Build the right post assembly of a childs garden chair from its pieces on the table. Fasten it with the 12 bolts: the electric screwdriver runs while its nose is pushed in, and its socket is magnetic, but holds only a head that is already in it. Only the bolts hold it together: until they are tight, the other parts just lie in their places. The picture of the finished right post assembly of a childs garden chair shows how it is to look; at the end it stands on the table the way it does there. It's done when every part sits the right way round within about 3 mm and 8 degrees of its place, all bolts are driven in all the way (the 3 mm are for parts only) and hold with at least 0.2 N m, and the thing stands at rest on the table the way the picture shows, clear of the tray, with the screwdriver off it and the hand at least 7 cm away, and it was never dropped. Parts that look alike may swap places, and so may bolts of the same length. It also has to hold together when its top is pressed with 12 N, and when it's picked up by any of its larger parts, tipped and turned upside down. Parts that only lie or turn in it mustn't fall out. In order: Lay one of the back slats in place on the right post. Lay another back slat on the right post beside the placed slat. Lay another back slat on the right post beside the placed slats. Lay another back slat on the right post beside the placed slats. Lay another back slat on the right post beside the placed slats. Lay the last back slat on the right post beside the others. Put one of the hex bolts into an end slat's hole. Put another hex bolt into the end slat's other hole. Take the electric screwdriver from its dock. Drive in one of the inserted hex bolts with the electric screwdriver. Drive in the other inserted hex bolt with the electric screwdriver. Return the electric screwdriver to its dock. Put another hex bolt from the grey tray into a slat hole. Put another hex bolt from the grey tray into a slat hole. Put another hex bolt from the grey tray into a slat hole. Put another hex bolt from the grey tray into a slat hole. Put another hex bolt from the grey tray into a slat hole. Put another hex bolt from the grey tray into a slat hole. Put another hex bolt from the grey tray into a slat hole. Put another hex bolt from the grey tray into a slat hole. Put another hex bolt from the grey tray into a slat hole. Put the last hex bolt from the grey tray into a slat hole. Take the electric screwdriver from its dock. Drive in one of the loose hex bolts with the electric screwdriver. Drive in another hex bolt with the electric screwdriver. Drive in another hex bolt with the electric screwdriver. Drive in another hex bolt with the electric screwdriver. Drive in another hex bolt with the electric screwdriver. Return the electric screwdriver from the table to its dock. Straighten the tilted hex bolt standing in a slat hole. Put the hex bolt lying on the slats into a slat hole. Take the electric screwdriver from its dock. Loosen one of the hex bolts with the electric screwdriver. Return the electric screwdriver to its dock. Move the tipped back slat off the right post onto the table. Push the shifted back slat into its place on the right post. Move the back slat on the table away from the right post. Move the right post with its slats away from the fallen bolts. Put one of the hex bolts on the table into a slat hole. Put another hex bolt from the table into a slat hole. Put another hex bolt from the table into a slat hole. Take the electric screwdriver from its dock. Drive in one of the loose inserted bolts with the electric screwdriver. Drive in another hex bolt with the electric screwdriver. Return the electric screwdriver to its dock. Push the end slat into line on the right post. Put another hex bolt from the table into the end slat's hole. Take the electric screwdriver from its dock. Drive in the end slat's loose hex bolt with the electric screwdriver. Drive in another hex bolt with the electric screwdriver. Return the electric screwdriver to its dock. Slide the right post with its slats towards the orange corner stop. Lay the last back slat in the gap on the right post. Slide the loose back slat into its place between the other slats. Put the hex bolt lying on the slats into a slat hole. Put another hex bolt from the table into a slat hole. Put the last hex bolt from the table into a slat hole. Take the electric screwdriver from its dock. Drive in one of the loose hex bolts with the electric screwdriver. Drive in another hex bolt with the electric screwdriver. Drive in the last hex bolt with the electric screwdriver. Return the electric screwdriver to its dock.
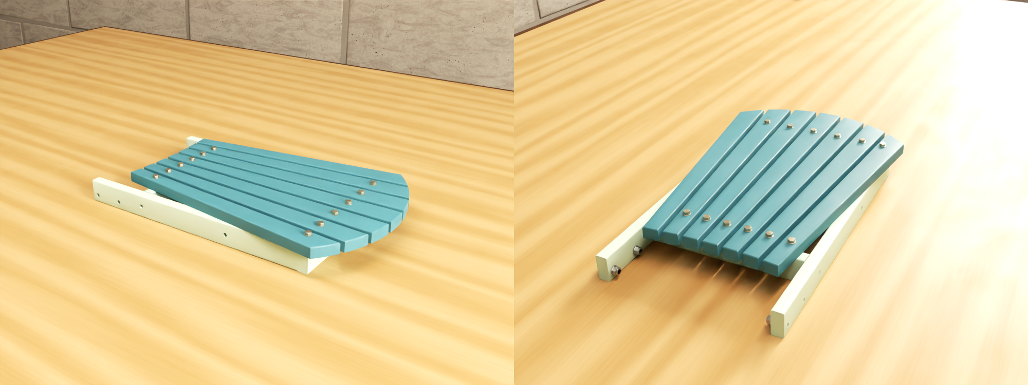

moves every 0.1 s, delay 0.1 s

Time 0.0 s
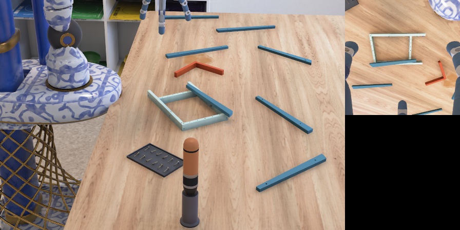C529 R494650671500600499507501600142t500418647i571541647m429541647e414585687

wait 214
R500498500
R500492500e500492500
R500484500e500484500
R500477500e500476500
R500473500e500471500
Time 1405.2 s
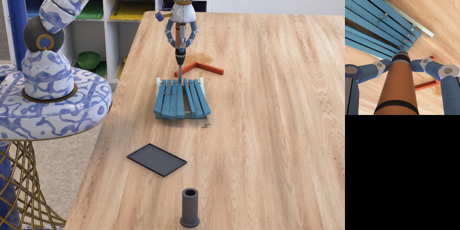C529 R508683703497600500496500600029t500473645i520510643m484508642e466583645

hold
hold
hold
R500500500
hold
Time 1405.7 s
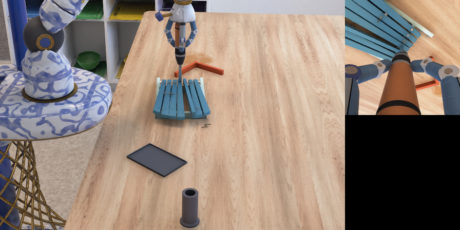C529 R508683703497600500496500600029t500473645i520510643m484508642e466583645

hold
R501500502499500500500
R501499504497500500500
R501499505496500500500
R501499507496500500500t501520491m512494494
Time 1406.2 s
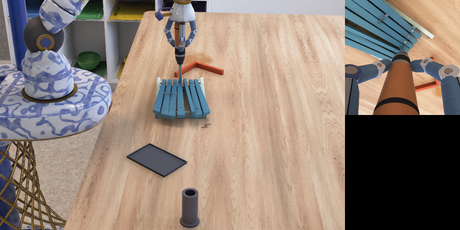C529 R508683704497600497496503600029t500473645i519510643m483508642e466584647

R500499506496500500500i483487489
R500499506497500500500
R500499506497500500500
R500499506496500500500i483487490m513493493
R500499505496500500500
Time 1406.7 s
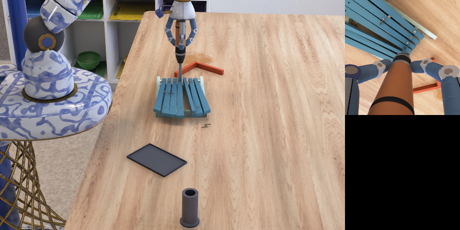C529 R508683706497600491496509600029t500473645i519510643m483508642e467586650

R501499506497500500500
R500499505498500500500
hold
hold
hold
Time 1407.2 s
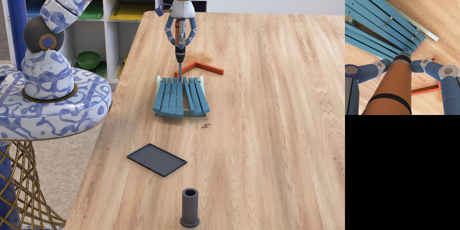C529 R508683707497599488496512599029t500472645i519510643m483508642e467588653

hold
Rt501521490
hold
hold
hold
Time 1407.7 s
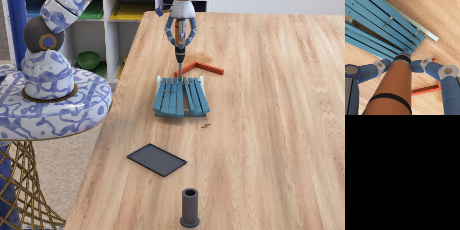C529 R508683707497599488496512599029t500472645i519510643m484508642e467588653

R500500501i483487490
hold
hold
hold
hold
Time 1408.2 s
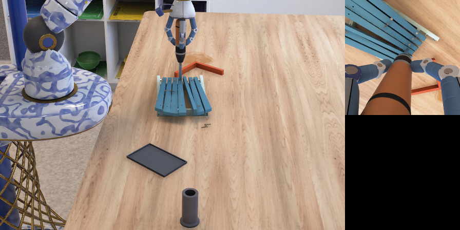C529 R508683707497599488496512599029t500473645i520510643m484509642e467588653

Rm512491493
hold
hold
hold
hold
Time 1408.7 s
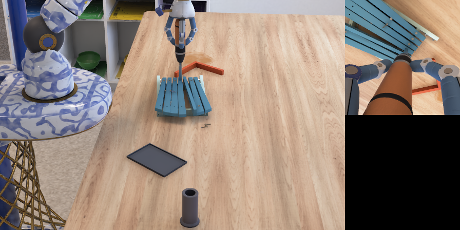C529 R508683708497599488496512599029t500473645i520510643m484509642e467588654

hold
hold
hold
hold
hold
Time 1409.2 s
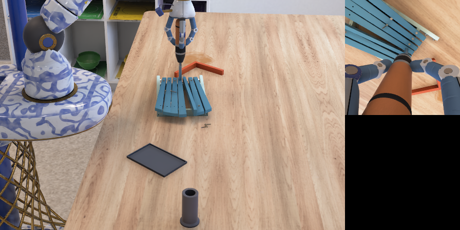C529 R508683707497599488496512599029t500473645i520510643m483509642e467588653

hold
Rt501519491
Rt501520490
hold
Rt501520491
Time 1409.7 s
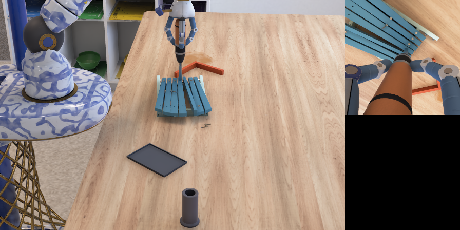C529 R508683708497599488496512599029t500474644i520510643m483509642e467588654

Ri482487489
hold
Rt501520491
Rt501520491
Rt501520491
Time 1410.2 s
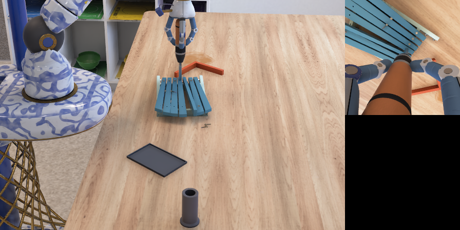C529 R508683707497599488496512599029t500473645i520510643m483509642e467588653

Rt501520491
Rt501520491
Rt501520491
Rt501520491
Rt501520491
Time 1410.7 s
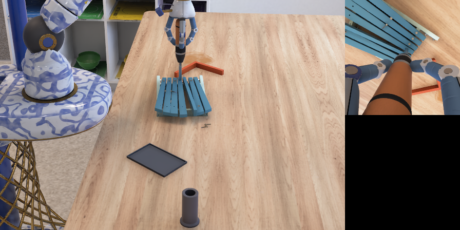C529 R508683707497599488496512599029t500473645i520510643m483508642e467588653

Ri483487490
Rt501519491
Rt501520491
hold
Rt501520491
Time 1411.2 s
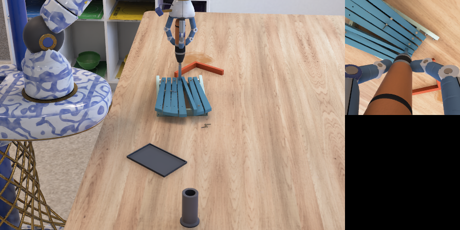C529 R507683708497599488496512599029t500474645i520510643m483509642e467588654

Rt501520491
Rt501519491
Rt501519491
hold
Rt501519491
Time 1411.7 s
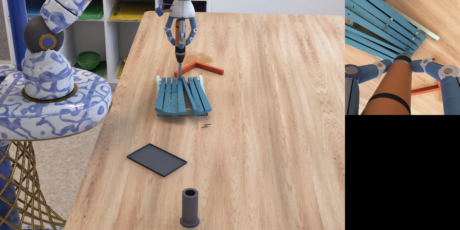C529 R508683707497599488496512599029t500473645i520510643m483508642e467588653

Rt501520491
Rt501520491
Rt501519491
Rt501520491
Rt501520491m514492493
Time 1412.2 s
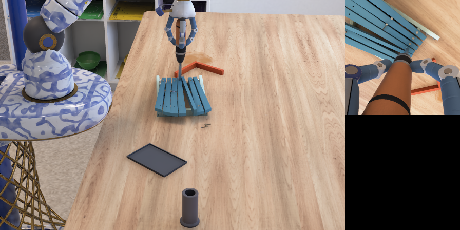C529 R508683708497599488496512599029t500473645i519510643m482508643e467588653

Rm515492492
Rm514492492
hold
hold
hold
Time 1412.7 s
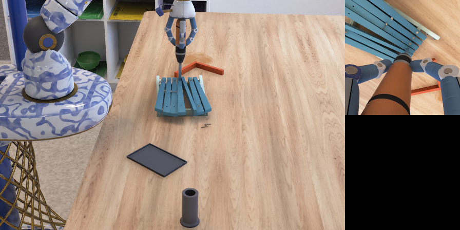C529 R508683707497599488496512599029t500473645i519510643m483508642e467588653

hold
Rt501519491
Rt501520491
Rt501520491
Rm514493493
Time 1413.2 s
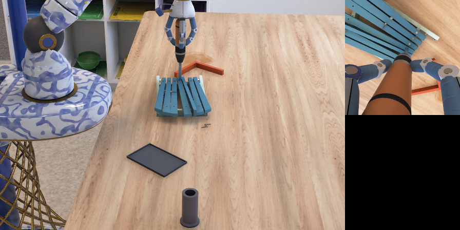C529 R508683707497599488496512599029t500473645i520509644m483508642e467588653

hold
hold
Rt501519491m513492493
Rt501519491
Rt501519491i481487489
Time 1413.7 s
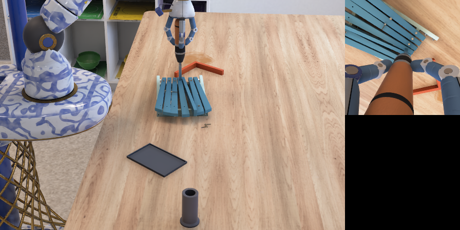C529 R507683708497599488496512599029t500474645i520510644m484509642e467588654

Rt501519491
Rt501519491
Rt501519491
Rt501519491
Rt501519491
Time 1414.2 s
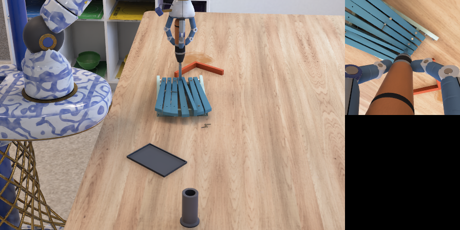C529 R507683708497599488496512599029t500474645i520511644m484509642e467588654

Rt501519491
Rt501519491
Rt501519491i481486488
Rt501519491
Rt501519491
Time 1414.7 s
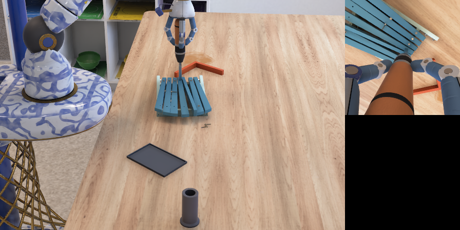C529 R507683708497599488496512599029t500474644i520511644m484509642e467588654

Rt501519491
Rt501519491
Rt501518491
Rt501519491
Rt501519491
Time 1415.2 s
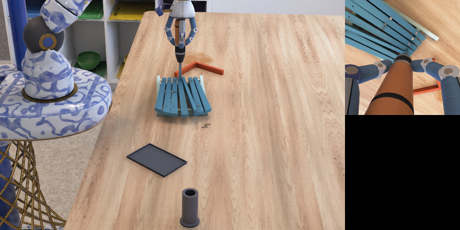C529 R508683708497599488496512599029t500474644i520511644m483509642e467588654

Rt501519491
Rt501518491i480487488
Rt501519491
Rt501518491
Rt501518492i480486488
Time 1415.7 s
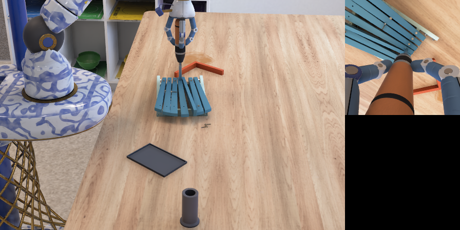C529 R508683707497599488496512599029t500474644i520511644m483509642e467588654

Rt501518492m513493493
Rt501518492
Rt501518492
Rt501519492
Rt501519492
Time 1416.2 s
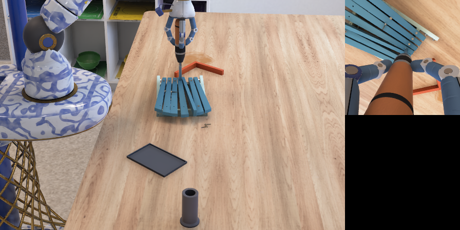C529 R508683707497599487496512599029t500474644i520511644m483509642e467588654

Rt501519491
Rt501519491
Rt501518491
Rt501519491
Rt501518491
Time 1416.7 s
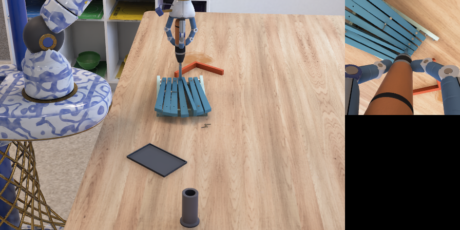C529 R508683707497599487496512599029t500474644i520511644m483509642e467588654

Rt501518491i480487487
R500500500501500500500t501518491
R500500500503500501500t501518491
R500499500505500501500t501518492i480487488
R500499500506500501500t501518492
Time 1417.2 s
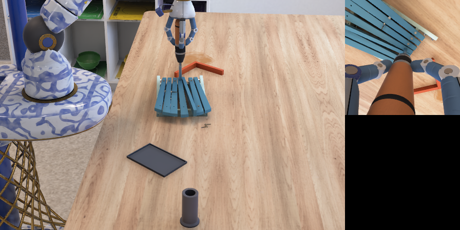C529 R508683707496600491496509600029t500474644i520511644m483509642e467587652

R500499500506500501500t501518492
R500499501506500501500t501518492m514494493
R500499501506499501500t501518492
R500500501506500501500t501518492
R500500501505500501500t501518492i480486487
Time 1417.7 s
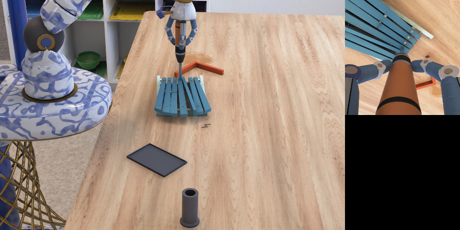C529 R508683707494600501496499600029t500474644i519511644m483509642e468586647

Rt501518493
Rt501518492
Rt501518492
Rt501518492
Rt501518492
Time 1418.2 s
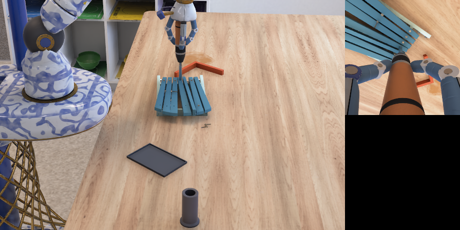C529 R508683707493600503496496600029t500474644i519511644m483509642e468586646

Rt501517493i480485487m514492492
Rt501517493
Rt501517493
Rt501517492
Rt501516492
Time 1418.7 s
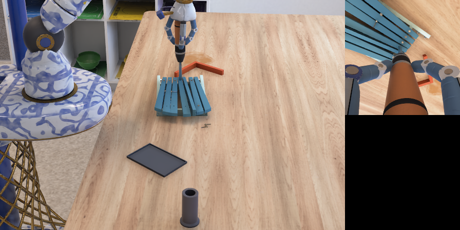C529 R507683708493600503496496600029t500475644i520512644m483510643e468586646

Rt501516493m514491492
Rt501516493i479485486
Rt501516493
Rt501517492i480486487
Rt501517492m515493492
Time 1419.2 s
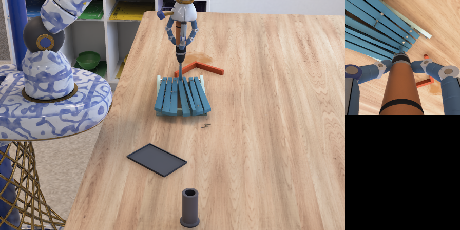C529 R508683707493600503496497600029t500474644i519511643m483509642e468586646

Rt501518492
Rt501518492
Rt501518492i481486488m515494492
Rt501518492
Rt501518492
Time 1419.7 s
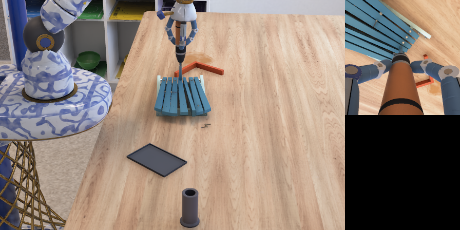C529 R508683707493600503496497600029t500473644i518511643m483508642e468586646

Rt501518492i482486488
Rt501518492
Rt501518492
Rt501519492
Rt501519492
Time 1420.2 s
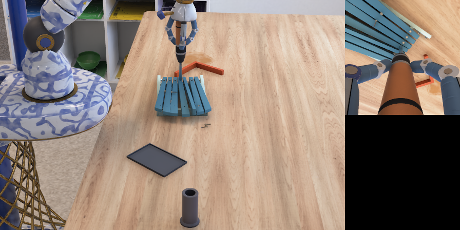C529 R508683707493600503496496600029t500473644i519510643m483509642e468586646

Rt501518492
Rt501518492
R500499500t501518492
Rt501518492
Rt501518492
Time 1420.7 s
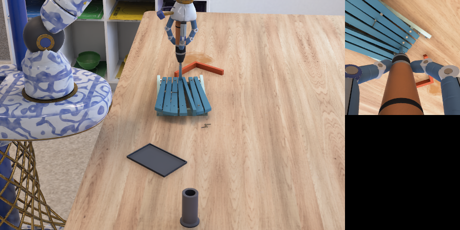C529 R508683707493600503496496600029t500474644i519511643m483510642e468586646

Rt501517492
Rt501518492
Rt501518492
Rt501518492m514492492
Rt501518492
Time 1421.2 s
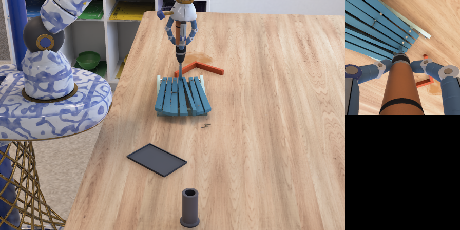C529 R508683707493600503496496600029t500474644i519511643m483510642e468586646

Rt501518492i482486489
Rt501517492i481485488
Rt501517492
Rt501517492m514491492
Rt501517493
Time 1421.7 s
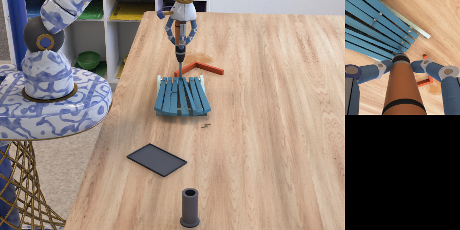C529 R508683708493600503496496600029t500475644i519511644m483511642e468586646

Rt501517493
Rt501517493
Rt501517492
Rt501518492
Rt501518492m514491492
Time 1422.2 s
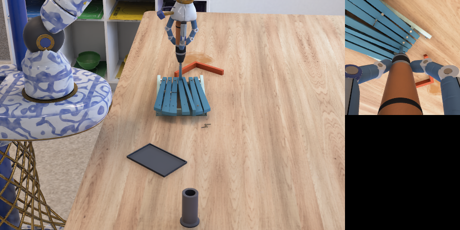C529 R508683707493600503496496600029t500474645i519510643m483510642e468586646

Rt501518492
Rt501518492i482487489
Rt501518492
Rt501519492
Rt501519491
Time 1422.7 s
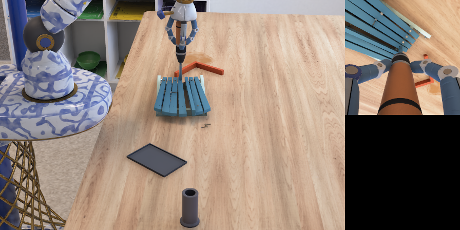C529 R508683707493600503496496600029t500474645i518511644m482509642e468586646

Rt501518492i483485489
Rt501518492
Rt501518492m515492492
Rt501519491
Rt501519491
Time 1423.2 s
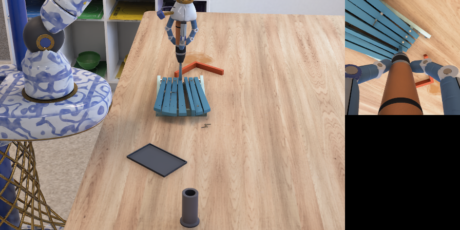C529 R508683707493600503496497600029t500473645i519510644m483509642e468586646

Rt501519491
Rt501519492i482487488
Rt501519492
Rt501519492
Rt501519492
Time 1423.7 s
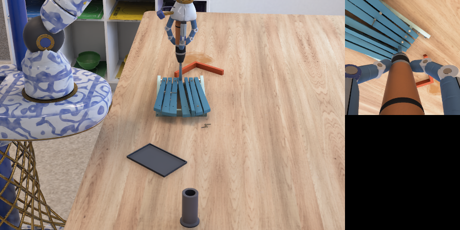C529 R508683707493600503496497600028t500473645i519509644m484509642e468586646

Rt501519492
Rt501519491i482488489
Rt501520491
Rt501520491
Rt501520491i483487489m514492492
